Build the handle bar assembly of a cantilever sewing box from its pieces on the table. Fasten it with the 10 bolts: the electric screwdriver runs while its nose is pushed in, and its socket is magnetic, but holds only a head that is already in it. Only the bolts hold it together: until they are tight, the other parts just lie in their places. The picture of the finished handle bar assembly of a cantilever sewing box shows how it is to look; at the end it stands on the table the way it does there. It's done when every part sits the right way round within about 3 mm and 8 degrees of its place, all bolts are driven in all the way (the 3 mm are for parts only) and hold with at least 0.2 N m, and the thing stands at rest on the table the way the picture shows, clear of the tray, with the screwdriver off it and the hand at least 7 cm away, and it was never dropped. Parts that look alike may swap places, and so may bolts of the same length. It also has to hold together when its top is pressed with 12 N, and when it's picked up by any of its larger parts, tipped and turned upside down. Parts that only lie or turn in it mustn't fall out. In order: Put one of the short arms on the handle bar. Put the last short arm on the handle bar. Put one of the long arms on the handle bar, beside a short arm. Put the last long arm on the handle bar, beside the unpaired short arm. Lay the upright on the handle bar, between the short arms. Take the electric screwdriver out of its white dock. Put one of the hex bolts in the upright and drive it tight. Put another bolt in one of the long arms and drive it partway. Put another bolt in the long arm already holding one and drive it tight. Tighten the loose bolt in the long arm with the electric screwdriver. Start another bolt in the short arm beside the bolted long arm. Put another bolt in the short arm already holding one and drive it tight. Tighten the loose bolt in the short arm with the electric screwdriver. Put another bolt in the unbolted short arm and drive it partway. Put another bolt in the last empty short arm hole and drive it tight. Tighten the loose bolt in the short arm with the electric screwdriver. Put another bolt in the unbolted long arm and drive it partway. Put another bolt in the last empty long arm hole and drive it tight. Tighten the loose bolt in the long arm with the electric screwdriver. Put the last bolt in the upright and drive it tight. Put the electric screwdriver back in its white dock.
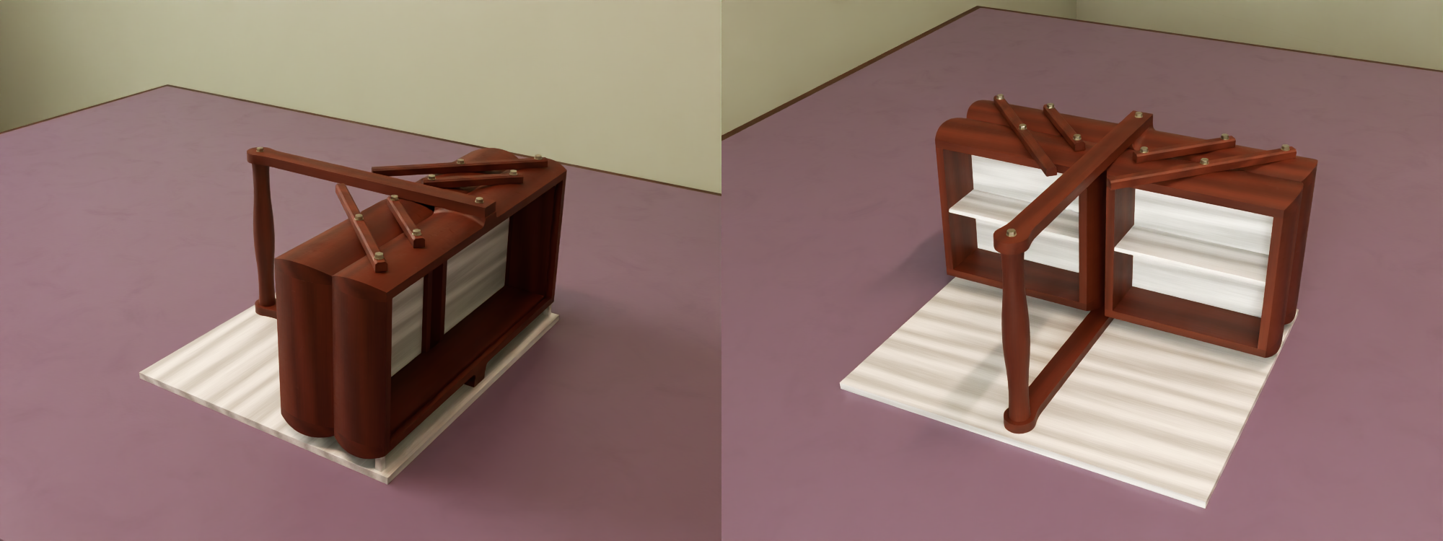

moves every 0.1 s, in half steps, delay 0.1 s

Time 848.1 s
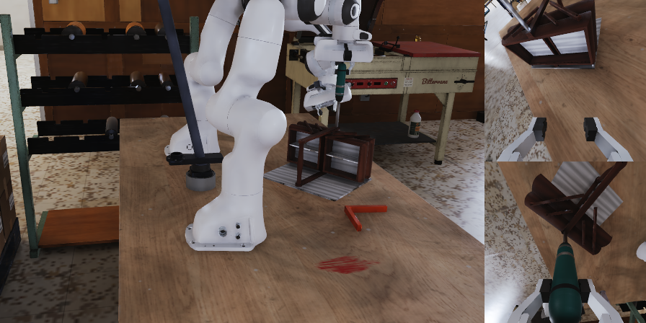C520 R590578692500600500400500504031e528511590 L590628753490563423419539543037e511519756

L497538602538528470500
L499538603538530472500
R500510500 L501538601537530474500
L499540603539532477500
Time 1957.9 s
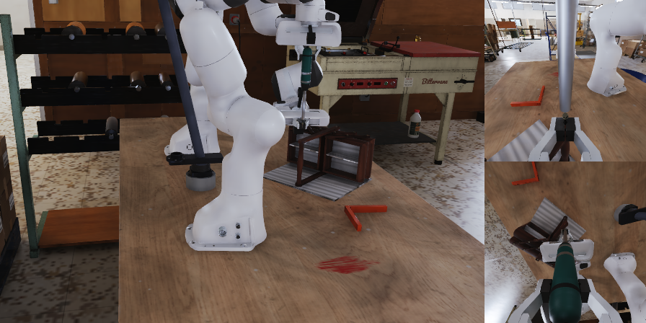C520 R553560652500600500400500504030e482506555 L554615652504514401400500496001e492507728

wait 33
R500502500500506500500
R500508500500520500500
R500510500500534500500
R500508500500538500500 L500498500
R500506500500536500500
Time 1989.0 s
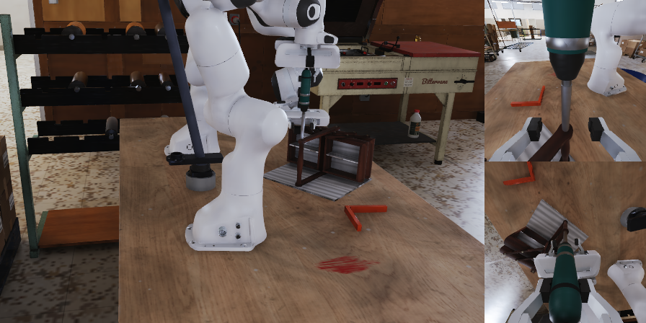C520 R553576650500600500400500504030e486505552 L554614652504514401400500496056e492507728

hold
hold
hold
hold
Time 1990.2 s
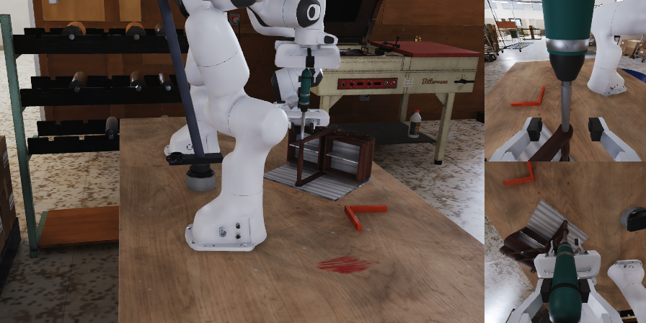C520 R553577650500600500400500504030e486505552 L554614652504514401400500496056e492507728

hold
hold
hold
hold
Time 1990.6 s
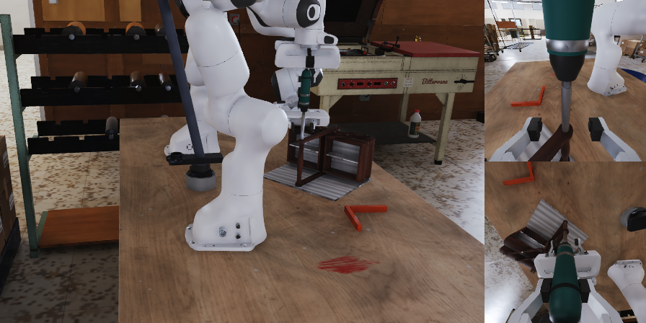C520 R553577650500600500400500504030e486505552 L554614652504514401400500496056e492507728

hold
hold
hold
hold
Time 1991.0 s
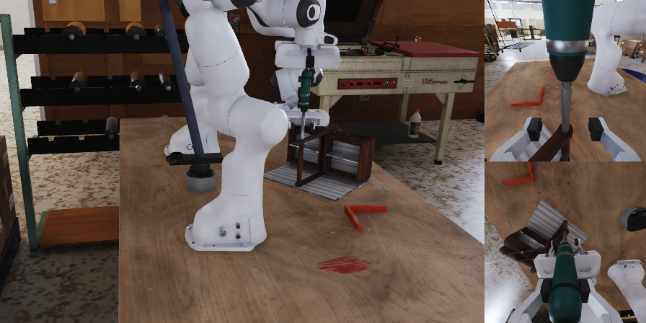C520 R553577650500600500400500504030e486505552 L554614652504514401400500496056e492507728

hold
hold
hold
hold
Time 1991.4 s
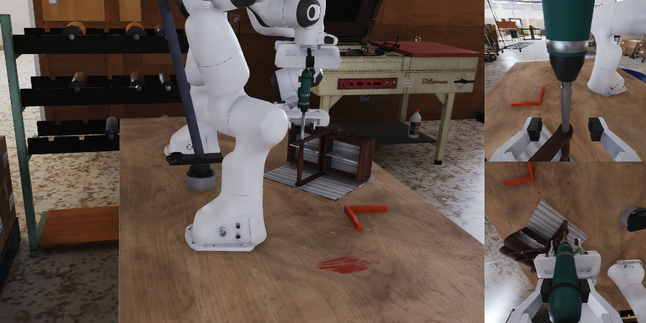C520 R553577650500600500400500504030e486505552 L554614652504514401400500496056e492507728

hold
hold
L500500502
R500508498 L498498508
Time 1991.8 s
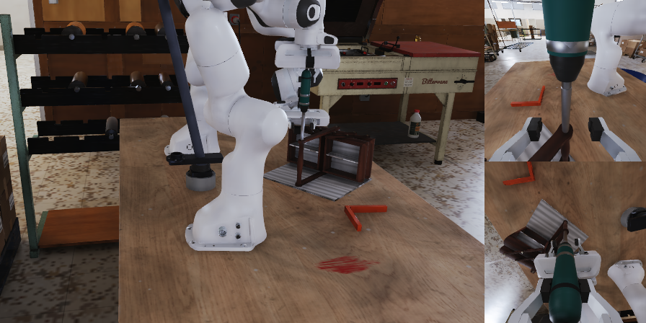C520 R553577650500600500400500504030e486505552 L554614652504514401400500496056e492507728

L498494516
R500508498 L499490529
L500488541500498500460
R500508500 L510494542510486502460
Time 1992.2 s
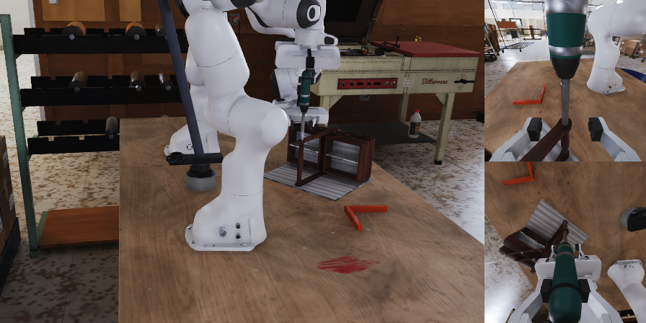C520 R554577649500600500400500504030e486505552 L553613657505514401400500495056e489507729

L523502531521472505460
L531512508527462507460
L532520489529456507465
R500508498 L527522482527458507500
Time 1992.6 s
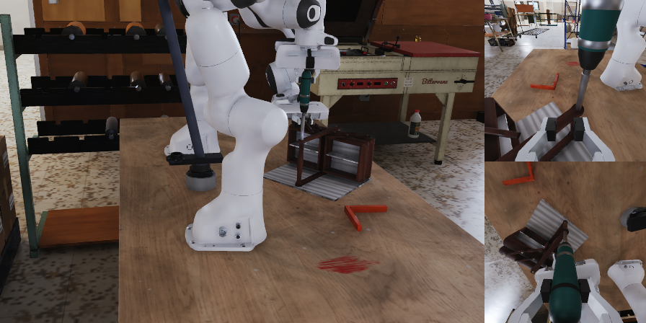C520 R554577650500600500400500504030e486505552 L558614661524528407403498474014e481504730

L523520483523466506500
L513520489516478504500
R500508500 L504518493508490502500
L500512498
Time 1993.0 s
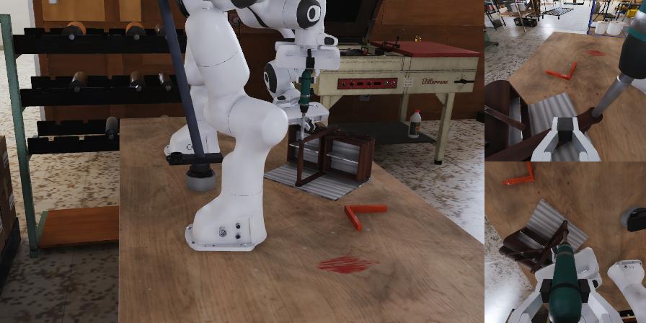C520 R554577650500600500400500504030e486505552 L562618659541541419411500454000e480504727

hold
R498508500
hold
hold
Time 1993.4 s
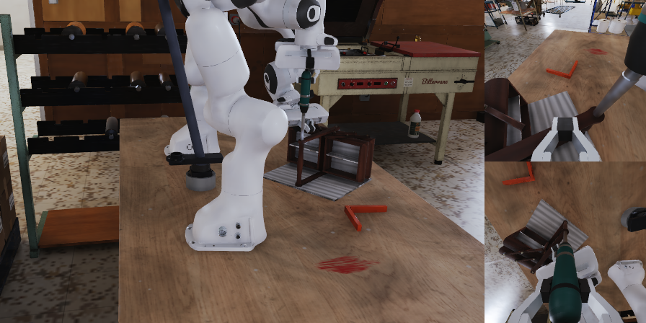C520 R554578650500600500400500504030e486505552 L562619658542542419411500454000e481505727

R500510498
hold
R500510498
hold
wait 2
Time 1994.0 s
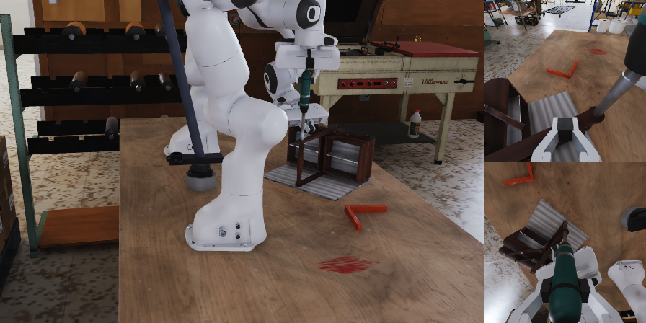C520 R554578650500600500400500504030e486505552 L562619658542542419411500454000e481505727

hold
hold
hold
R500512498
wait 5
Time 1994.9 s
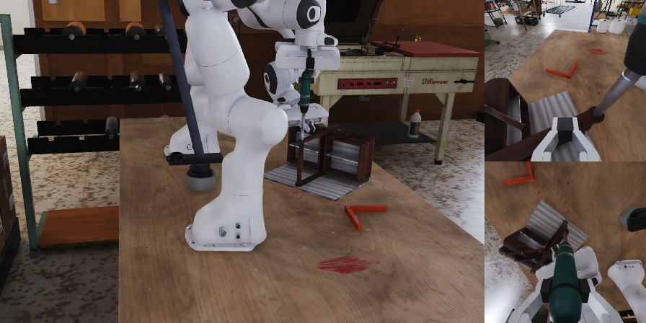C520 R554578650500600500400500504030e486505552 L562619658542542419411500454000e481505727

hold
hold
hold
hold
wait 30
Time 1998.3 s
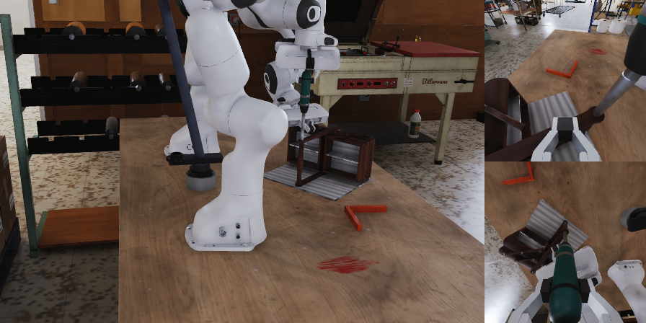C520 R554578650500600500400500504030e486505552 L562619658542542419411500454000e481505727

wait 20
L500502500
L500506500
L500510500
L502510500
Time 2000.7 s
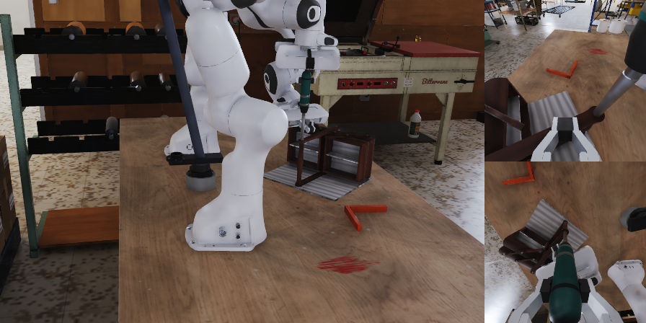C520 R554578650500600500400500504030e486505552 L562620658542542419411500454000e482505727

L502508500
L500506500
L500506500
L500508500
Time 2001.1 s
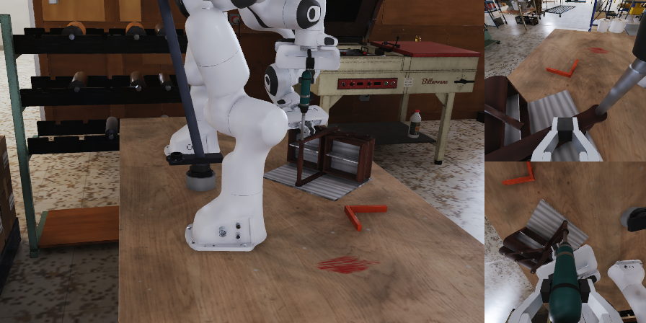C520 R554578650500600500400500504030e486505552 L563621658542542420411500454000e483505726

L500508500
L500508500
L500508500
hold
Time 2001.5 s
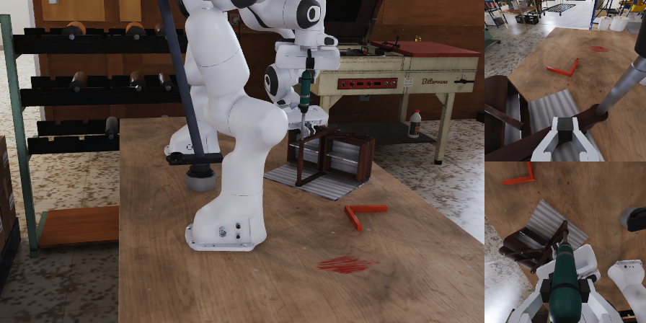C520 R554578650500600500400500504030e486505552 L563622658542543420411501454000e484505726

L498510500
hold
L498510500
L500512500
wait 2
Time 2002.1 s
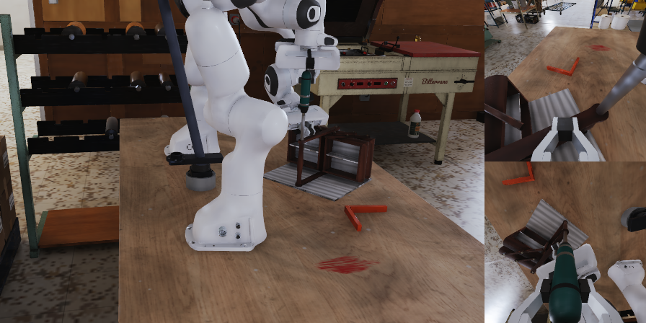C520 R554578649500600500400500504030e486505552 L563622658543544421411503454000e484505726

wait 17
R500508500
R500500500
R500488500
R500476498
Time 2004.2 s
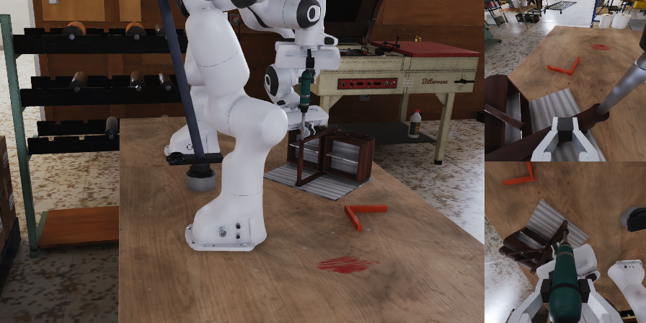C520 R554577650500600500400500504030e486505552 L563622658543544421412503454000e484505726

R500468498
R500466500
R500480500
R500490500
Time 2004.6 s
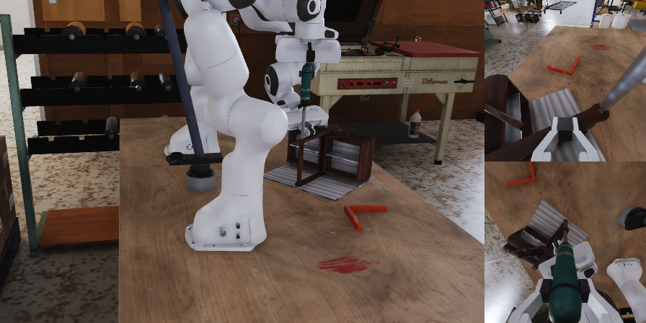C520 R554572649501600500400501504030e485505551 L563622658543544421412503453000e484505726

hold
hold
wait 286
L498506500
L498498501
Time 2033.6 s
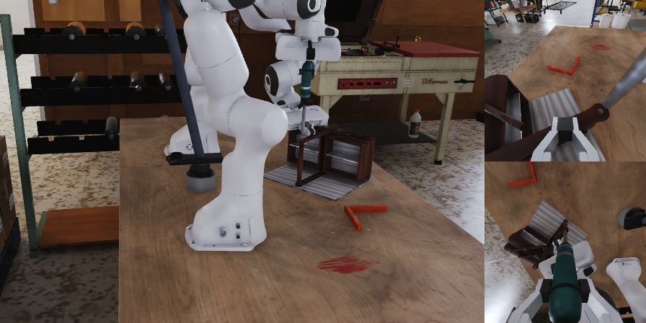C520 R554571649500600500400500504030e485506551 L563622658543544421411503454000e484505726

L495486505
L486470515491502502500
L476456529490508499500
L466456545485518500500
